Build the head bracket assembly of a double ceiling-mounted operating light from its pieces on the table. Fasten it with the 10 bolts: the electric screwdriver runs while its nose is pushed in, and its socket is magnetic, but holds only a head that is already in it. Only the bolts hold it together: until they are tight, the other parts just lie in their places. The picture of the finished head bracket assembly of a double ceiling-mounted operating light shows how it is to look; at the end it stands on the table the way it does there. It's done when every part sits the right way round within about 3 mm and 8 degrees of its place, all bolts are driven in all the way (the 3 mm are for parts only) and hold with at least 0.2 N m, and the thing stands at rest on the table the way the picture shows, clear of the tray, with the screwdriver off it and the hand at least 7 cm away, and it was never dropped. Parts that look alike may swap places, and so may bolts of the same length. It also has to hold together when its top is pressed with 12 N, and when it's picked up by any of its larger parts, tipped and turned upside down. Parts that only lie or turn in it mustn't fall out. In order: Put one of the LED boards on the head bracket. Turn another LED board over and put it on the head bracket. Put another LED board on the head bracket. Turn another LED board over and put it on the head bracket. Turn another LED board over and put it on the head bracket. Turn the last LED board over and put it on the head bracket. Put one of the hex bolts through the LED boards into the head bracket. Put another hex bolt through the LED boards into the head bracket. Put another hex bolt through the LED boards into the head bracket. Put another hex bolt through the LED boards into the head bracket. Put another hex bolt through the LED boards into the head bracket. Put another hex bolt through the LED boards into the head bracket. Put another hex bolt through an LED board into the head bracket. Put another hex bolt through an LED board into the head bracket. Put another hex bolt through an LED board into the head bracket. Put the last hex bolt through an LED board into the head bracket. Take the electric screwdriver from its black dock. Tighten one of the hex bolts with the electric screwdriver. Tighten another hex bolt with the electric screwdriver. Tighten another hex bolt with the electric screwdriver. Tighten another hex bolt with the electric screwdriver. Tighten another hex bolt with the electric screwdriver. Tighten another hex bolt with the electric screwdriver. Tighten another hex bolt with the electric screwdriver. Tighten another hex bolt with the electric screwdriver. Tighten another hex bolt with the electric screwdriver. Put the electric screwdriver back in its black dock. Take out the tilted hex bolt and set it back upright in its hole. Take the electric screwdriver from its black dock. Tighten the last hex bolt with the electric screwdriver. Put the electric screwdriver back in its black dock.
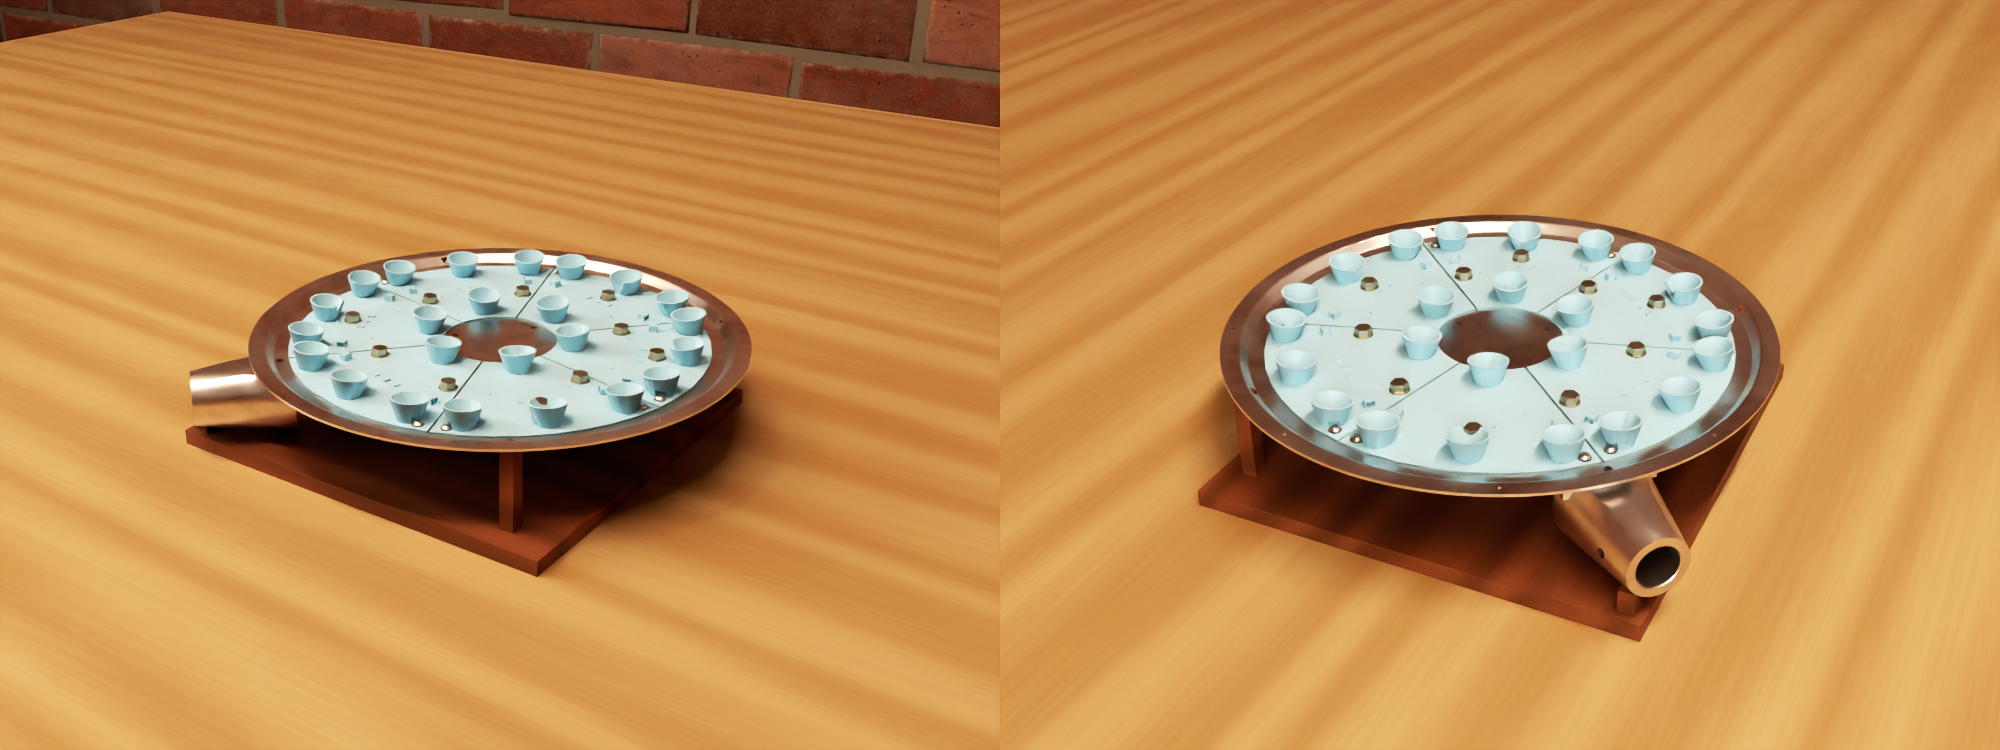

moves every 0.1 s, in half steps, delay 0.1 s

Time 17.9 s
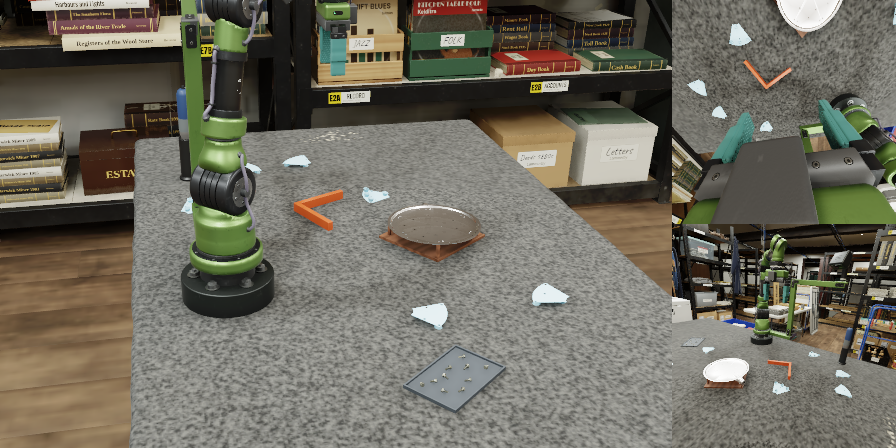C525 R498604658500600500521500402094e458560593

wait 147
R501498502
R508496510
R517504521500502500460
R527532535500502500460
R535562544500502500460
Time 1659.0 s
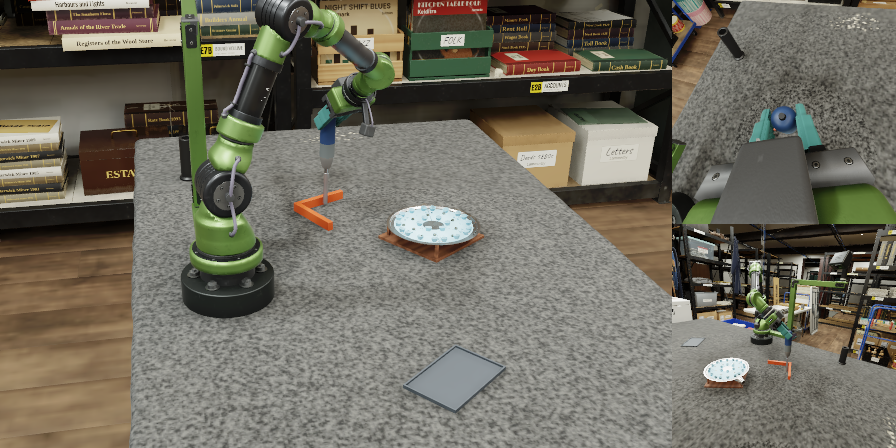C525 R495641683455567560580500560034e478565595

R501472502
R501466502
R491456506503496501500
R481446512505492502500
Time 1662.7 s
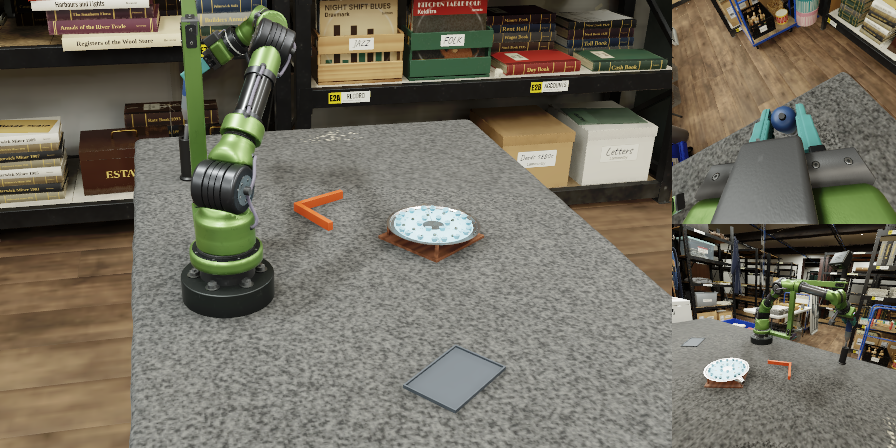C525 R413628724422561514517500598034e470587639

R474532504498500484500
R484526504499500487500
R493522503
R498518501
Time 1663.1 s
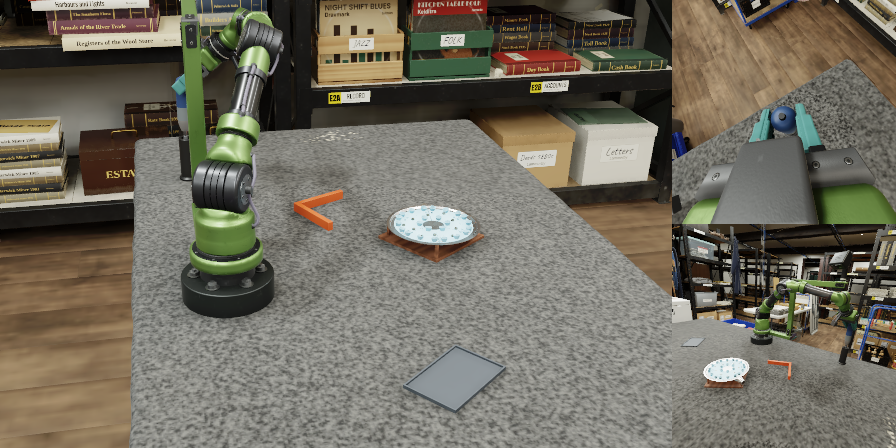C525 R408635725429570513518499598034e464588641

R499518498
R501518497
R500518500
R500518500
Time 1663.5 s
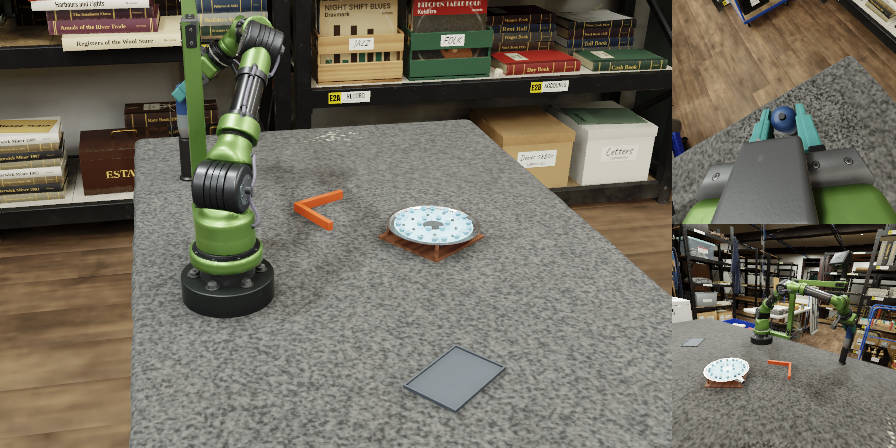C525 R408639725429569513518499598034e464589642

R500514500
hold
hold
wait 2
Re515510505
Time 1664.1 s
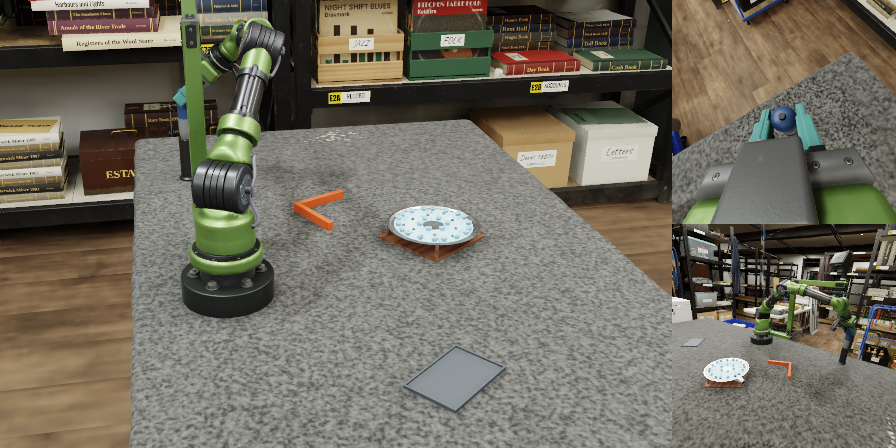C525 R408641725430570513518499598034e464589642

hold
hold
hold
hold
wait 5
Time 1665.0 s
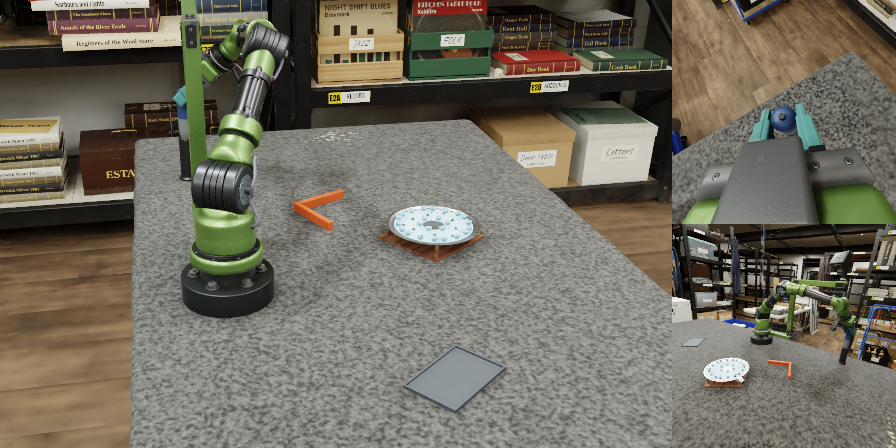C525 R408641725430570513518499598034e466590642

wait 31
R496500500501500502532
R496502500
hold
hold
hold
R503500501500500500500
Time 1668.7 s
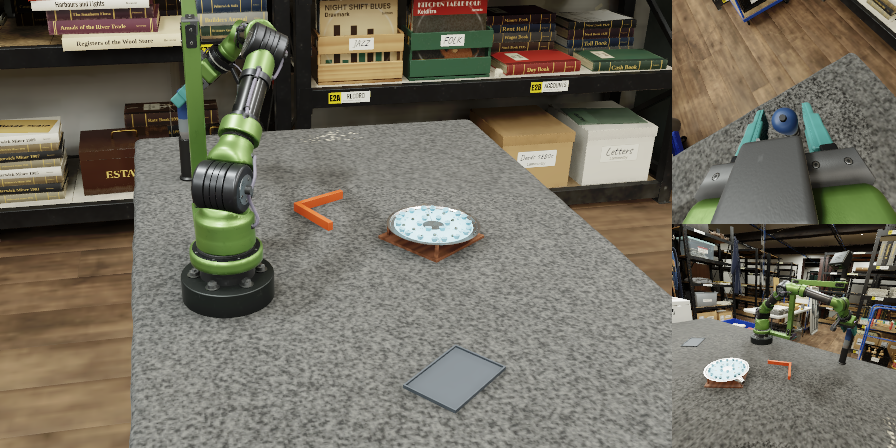C525 R408642725430570513518499598058e466590642

hold
hold
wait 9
R504496499
R514486497e516500496
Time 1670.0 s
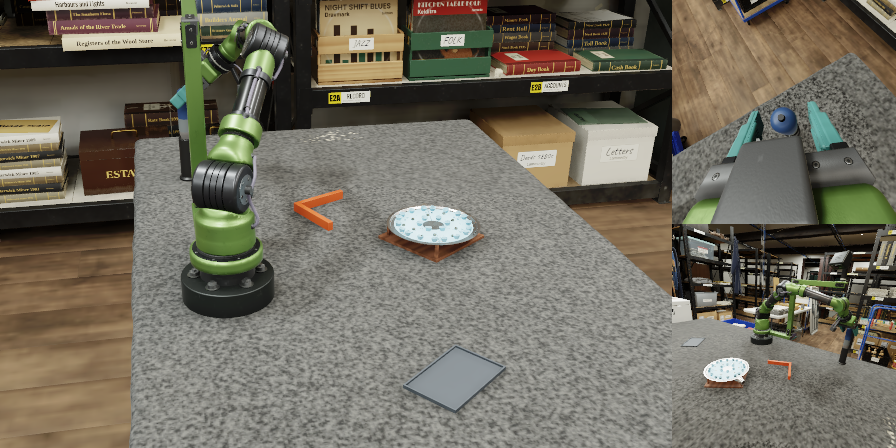C525 R408642725430570513518499598066e466590642

R526474494
R538462493
R546452492
R550448491
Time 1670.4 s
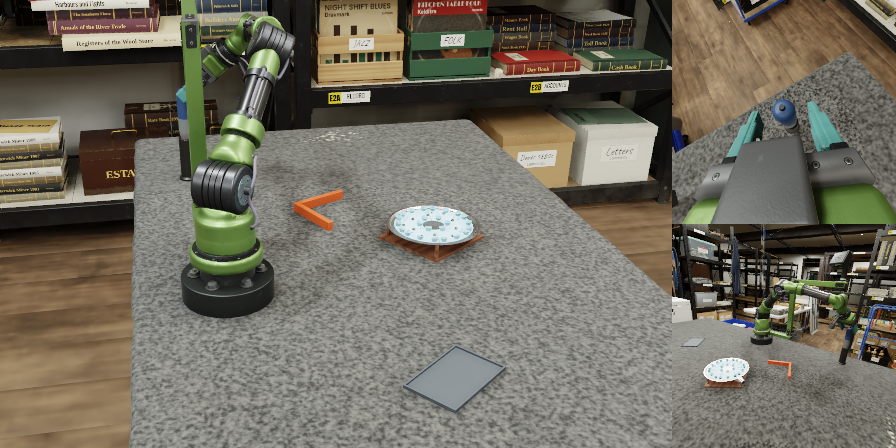C525 R413636724430570513518499598066e469589640

R555448491499504496500
R562450493497514488500
R570460492494526481500
R584480488490536474500
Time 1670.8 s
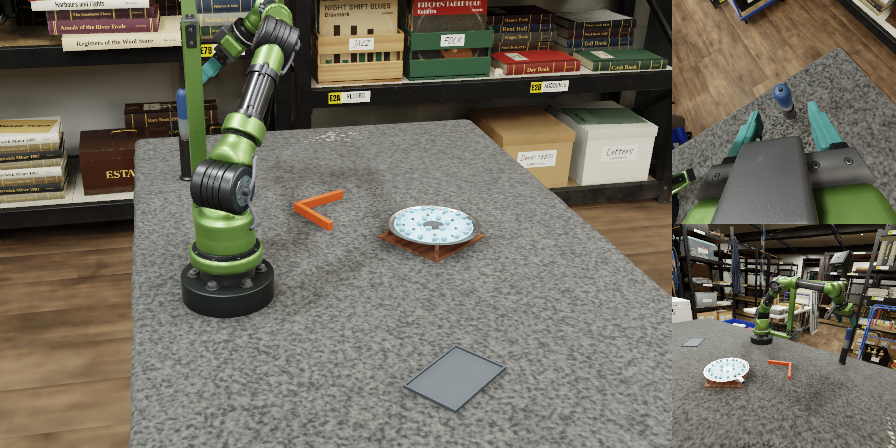C525 R425625722433573516522499597066e471584635

R594498482488542470500
R597510479486542469500
R599516474482542471500
R596518471481542473500
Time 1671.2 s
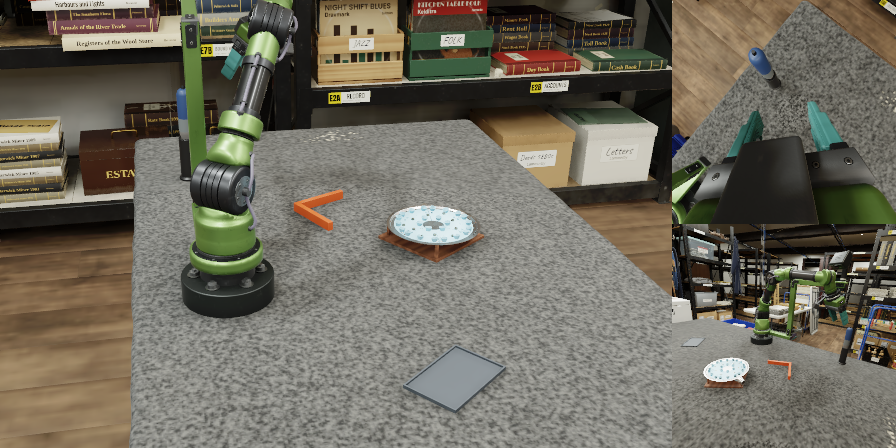C525 R445623718456586526550499587066e470576626

R596520471479544474500
R594522467475544475500
R594526465474542478500
R591528464472542479500
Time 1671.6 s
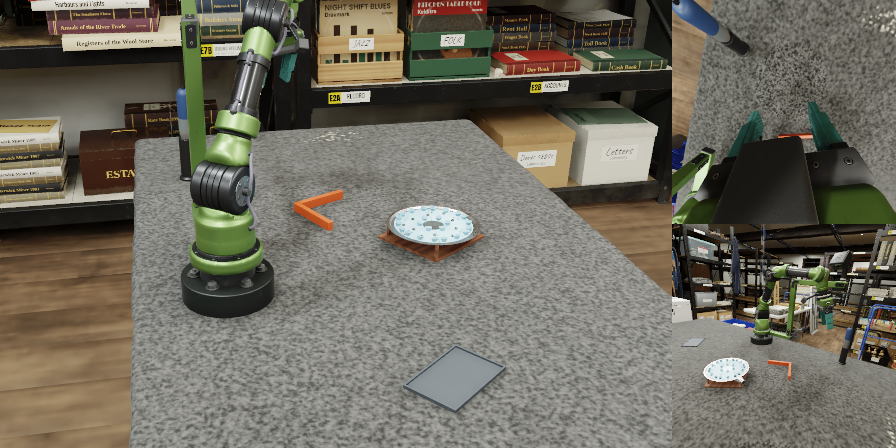C525 R466628712482596521575500566066e468573622

R590530460469542482500
R589528458468542485500
R588524456469542487500
R585524453468542489500
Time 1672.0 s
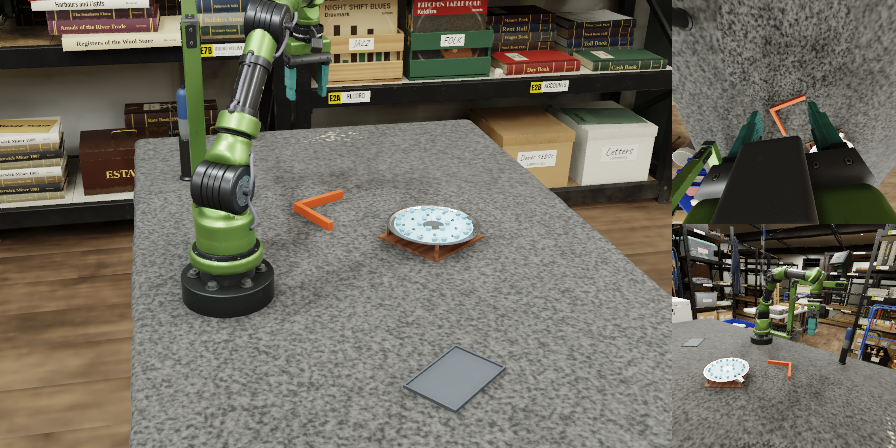C525 R486634703499600502592500538066e469576626

R581524450467544494500
R581526449466544496500
R580530447467542498500
R576536446466542501500
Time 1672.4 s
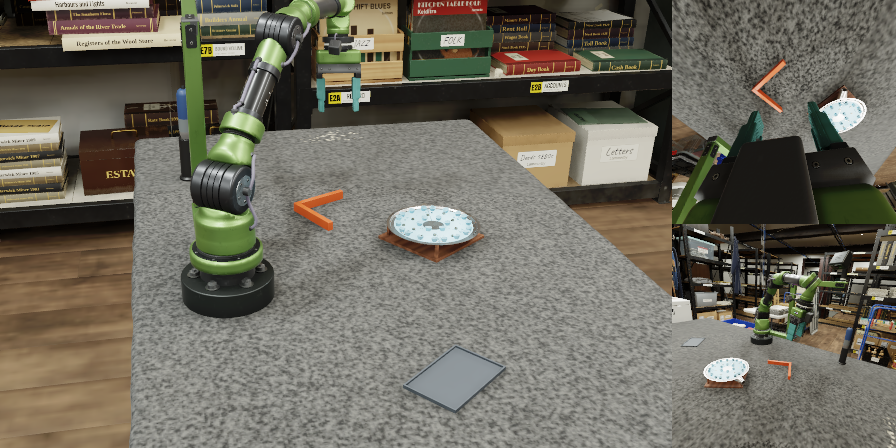C525 R504639692501597477600500506066e474583633

R570542449467540503500
R562550456472536505500
R547550466481528506500
R525544482488516503500
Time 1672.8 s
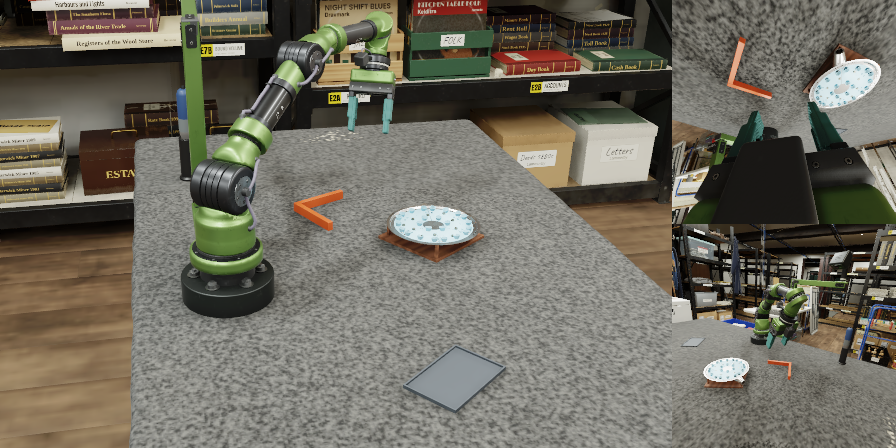C525 R520648682489589456597500476066e484599641

R509532494
R502516499498500501500
hold
hold
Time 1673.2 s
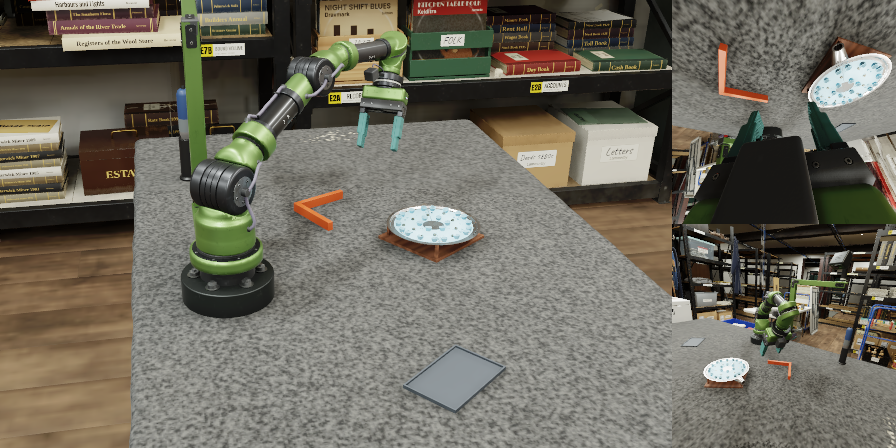C525 R523655679485587452595500469066e488605642

hold
hold
hold
hold
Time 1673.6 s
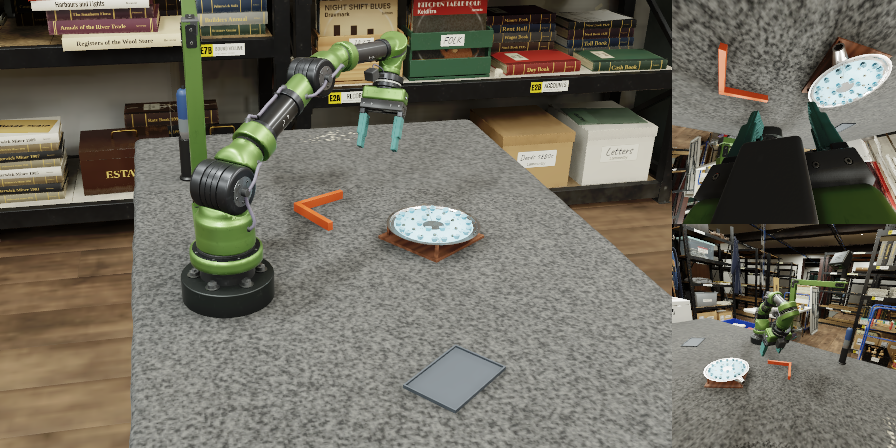C525 R523655679485587452595500470066e488605642

hold
hold
hold
hold
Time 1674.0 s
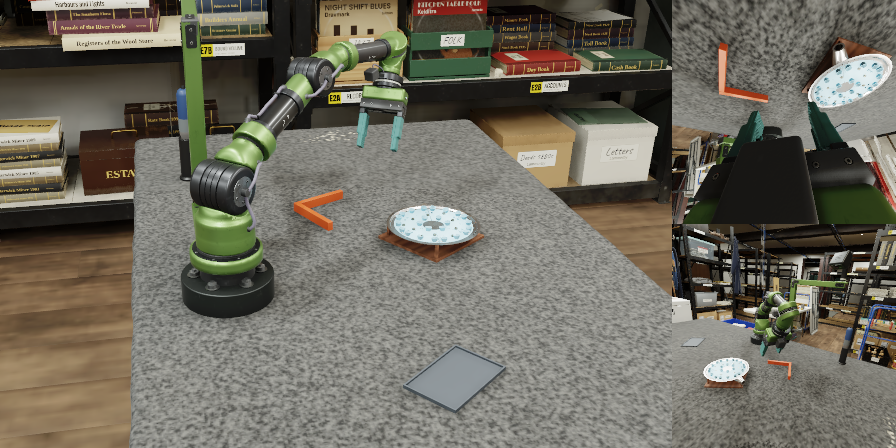C525 R523655679485587452595500470066e488605642

done
